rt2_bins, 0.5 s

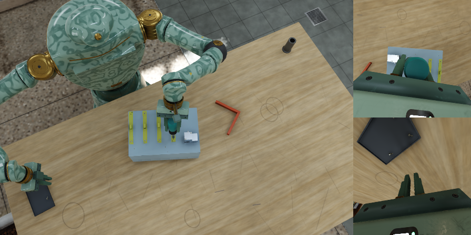R 495 -437 91, 20 26 -94, -93 35 -10, 11. L 570 126 318, 40 -23 -89, -50 -86 -1, 33. Base. Camera 863 8 1384, -29 13 -95, 43 90 0

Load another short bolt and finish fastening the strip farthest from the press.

0 121 77 111 98 161 31 230 128 128 128 128 128 128 254 128 128 128
